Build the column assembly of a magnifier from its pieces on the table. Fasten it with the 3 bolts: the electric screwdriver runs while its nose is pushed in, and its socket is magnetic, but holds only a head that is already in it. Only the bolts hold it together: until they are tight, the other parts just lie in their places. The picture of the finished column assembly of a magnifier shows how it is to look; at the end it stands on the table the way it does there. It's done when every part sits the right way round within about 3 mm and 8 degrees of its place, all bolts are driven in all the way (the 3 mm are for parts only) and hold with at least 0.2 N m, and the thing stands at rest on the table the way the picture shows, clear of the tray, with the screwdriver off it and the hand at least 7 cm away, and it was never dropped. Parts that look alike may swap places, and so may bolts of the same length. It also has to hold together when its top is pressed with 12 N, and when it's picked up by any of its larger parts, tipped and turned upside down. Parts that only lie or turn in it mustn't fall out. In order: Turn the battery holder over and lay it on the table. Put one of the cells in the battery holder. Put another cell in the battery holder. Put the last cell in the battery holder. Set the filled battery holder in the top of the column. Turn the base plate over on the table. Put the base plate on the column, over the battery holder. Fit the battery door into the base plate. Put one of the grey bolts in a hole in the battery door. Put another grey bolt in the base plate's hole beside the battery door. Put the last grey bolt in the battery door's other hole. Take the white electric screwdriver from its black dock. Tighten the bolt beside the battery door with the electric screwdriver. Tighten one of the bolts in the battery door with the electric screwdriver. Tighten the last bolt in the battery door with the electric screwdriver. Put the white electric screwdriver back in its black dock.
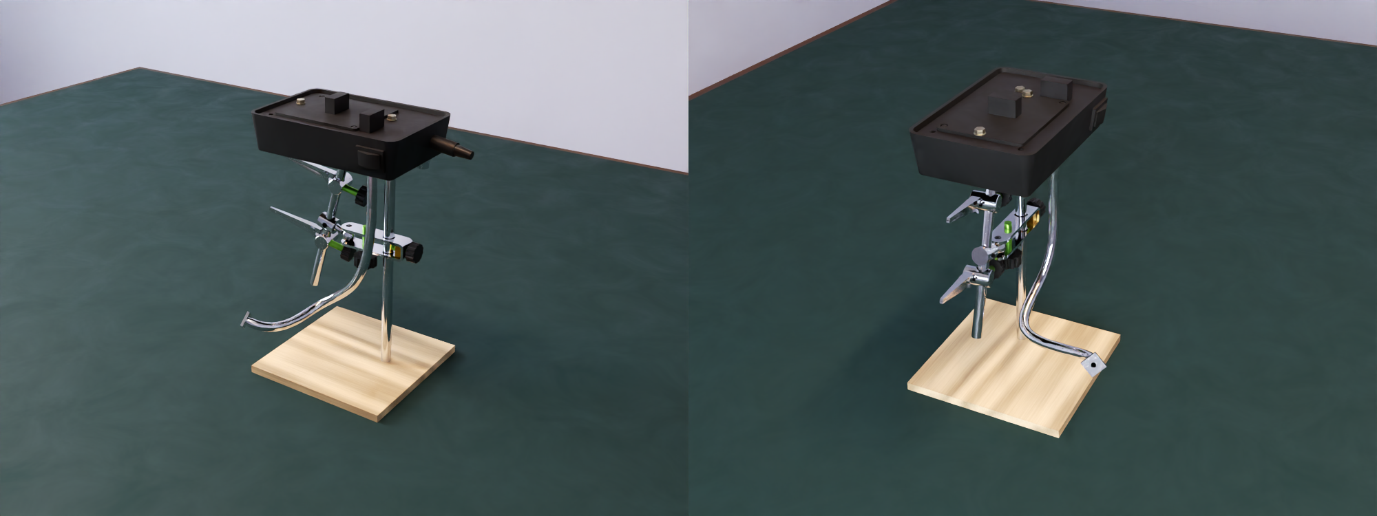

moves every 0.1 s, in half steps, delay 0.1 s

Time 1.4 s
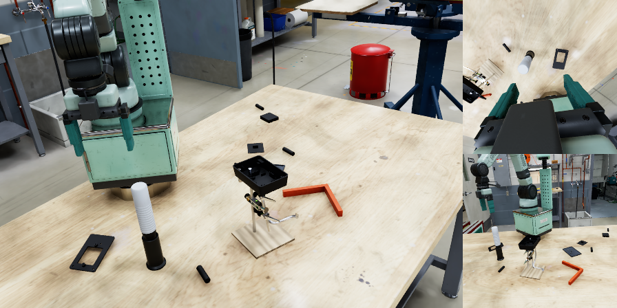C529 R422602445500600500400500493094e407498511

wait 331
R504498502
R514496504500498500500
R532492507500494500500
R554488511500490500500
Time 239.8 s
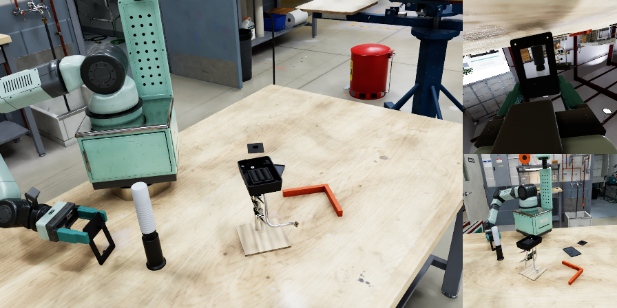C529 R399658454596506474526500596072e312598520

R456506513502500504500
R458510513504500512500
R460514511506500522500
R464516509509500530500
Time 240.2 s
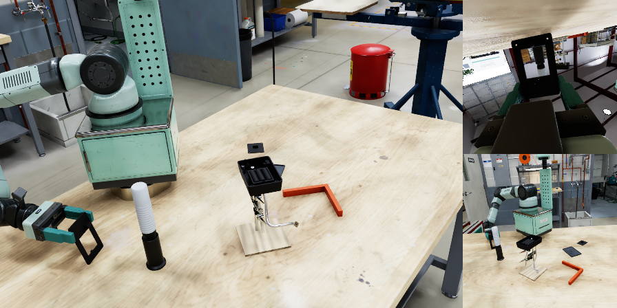C529 R390659456596511474526500597071e311591522

R466518509511500534500
R466518509511500540500e504422488
R470516507511500540500
R470516509509500538500
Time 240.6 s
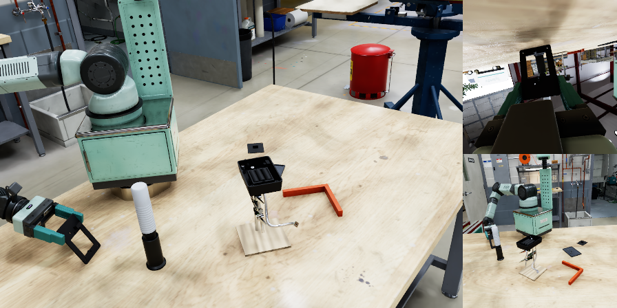C529 R383662458590535475527499596072e312576520

R472514508509500536500
R472514508509500538500
R474516506511498538500
R476516506511498536500
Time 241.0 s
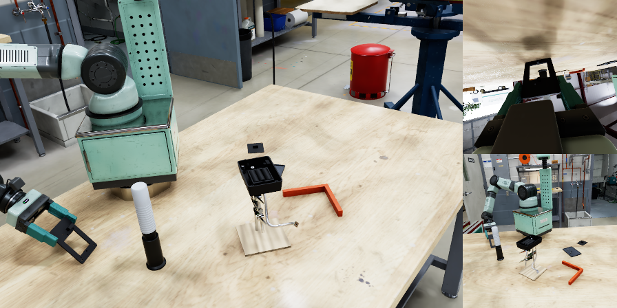C529 R377665460578559478527500596072e316562514

R476516506511500538500
R478516506511500538500
R480516506511498536500
R482516506511498536500
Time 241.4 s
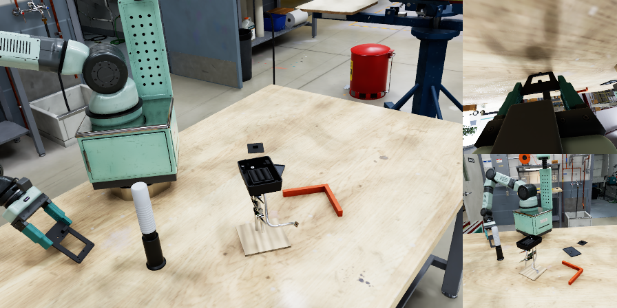C529 R372669461560579484526500596072e324549504

R484516504511500536500
R484516504511500536500
R484516504511500536500
R486516504511500536500
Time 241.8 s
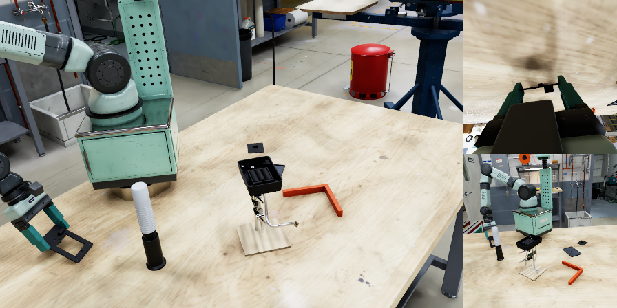C529 R369672462537592490526500596072e337540490

R488516504511498536500
R486518504511500536500
R490516504509500534500
R492512502509500530500
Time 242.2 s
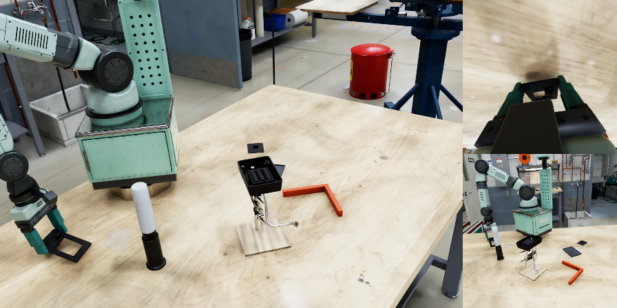C529 R366675463513599497526500596072e356536474

R494510502506500522500
R496508502504500512500
hold
hold
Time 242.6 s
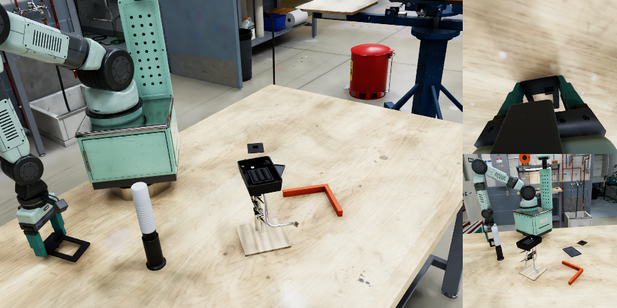C529 R365677463500600500526500596072e365537467

hold
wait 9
R500504500
R498508500
R496512500
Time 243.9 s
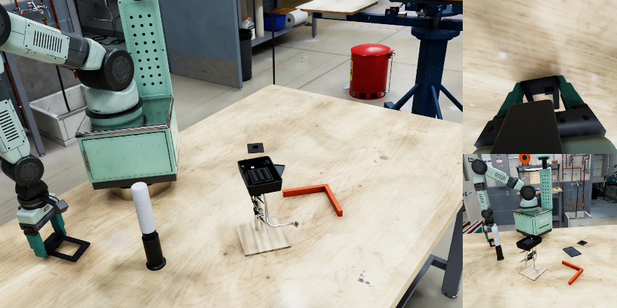C529 R365677463500600500527500596072e365537467

R496514500
R496514500
R496510500500500502514
R496506500500500502512
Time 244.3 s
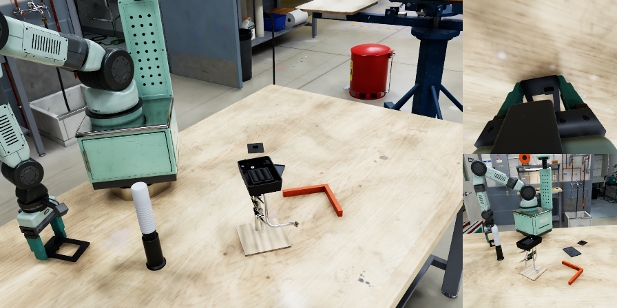C529 R364680463501600500526500596072e363540466

hold
hold
R500500500
hold
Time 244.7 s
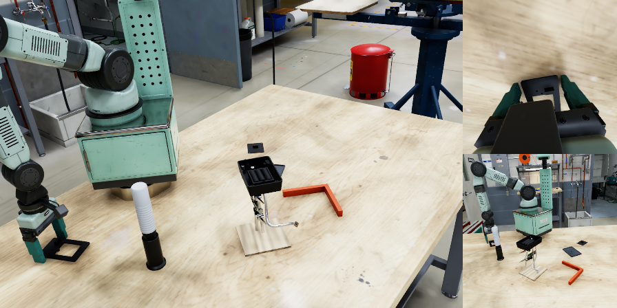C529 R364680463500600500526500596084e363540466

hold
hold
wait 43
R500498500
R500494500
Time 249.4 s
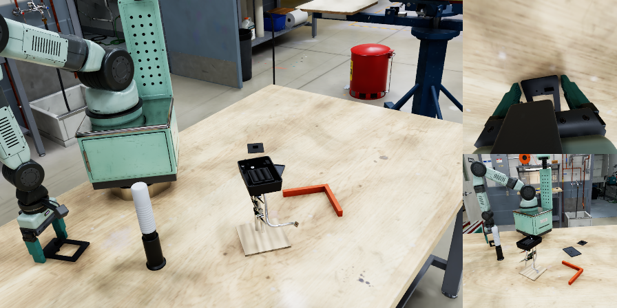C529 R364680463500600500526500596084e364540466

R500490500
R500484500
R504484504
R508490508
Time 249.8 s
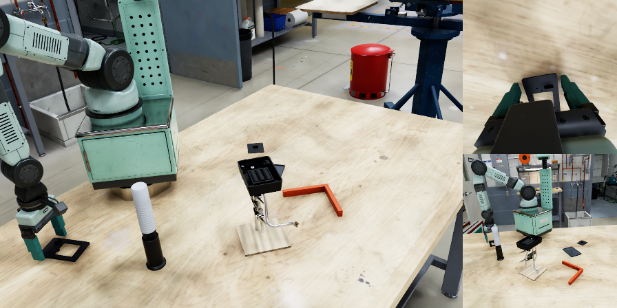C529 R364677463500600500526500596084e365537467

R512496510
R512502512
R510504512
R508504510
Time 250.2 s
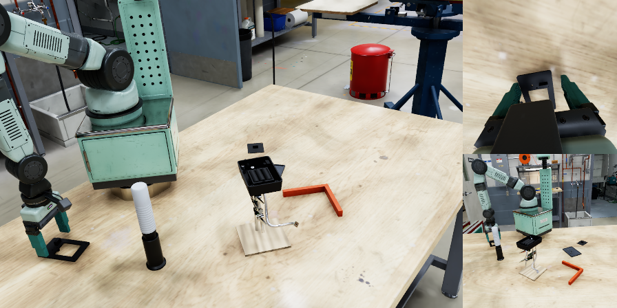C529 R366677466500600500526500596084e365537467

R506502504
hold
hold
R500500500500500500492
hold
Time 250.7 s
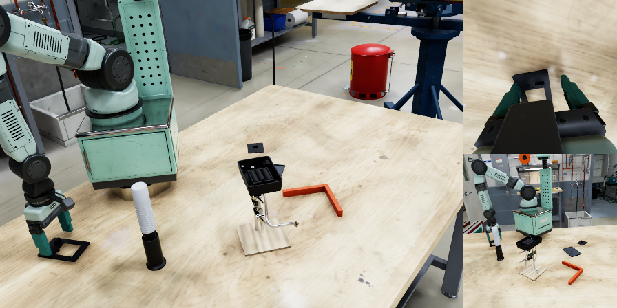C529 R367678466500600500526500596084e365537467

hold
R500500500500500500492
R500500500500500500492
R500500500500500500492
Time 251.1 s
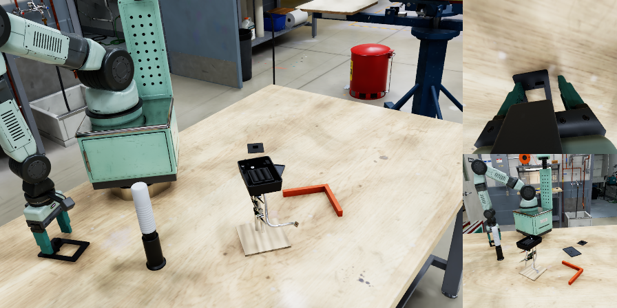C529 R367678466500600500526500596068e365537467

R500500500500500500492
R500500500500500500492
R500500500500500500492
R500500500500500500492
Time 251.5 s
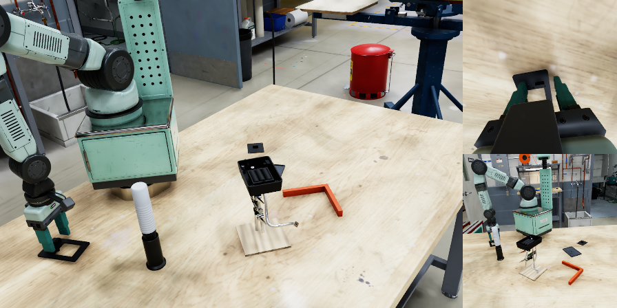C529 R367678466500600500526500596052e365537467

R500500500500500500492
R500500500500500500492
R500500500500500500492
R500500500500500500492
